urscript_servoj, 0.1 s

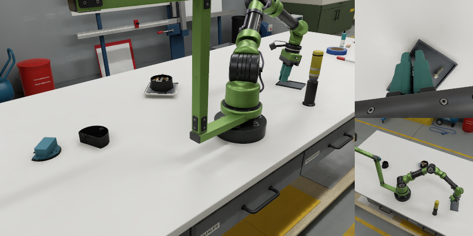R joints 55 54 -35 76 14 82 2, 144 -476 795, 9 14 -99, 84 -54 0, 8. Camera -573 751 1269, 69 -58 -44, -65 -76 -2
servoj([0.9675, 0.9374, -0.6184, 1.3211, 0.2393, 1.4385, 0.0298])
rq_move(234)

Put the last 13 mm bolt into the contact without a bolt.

servoj([0.9691, 0.9280, -0.6213, 1.3137, 0.2249, 1.4582, 0.0272])
rq_move(255)
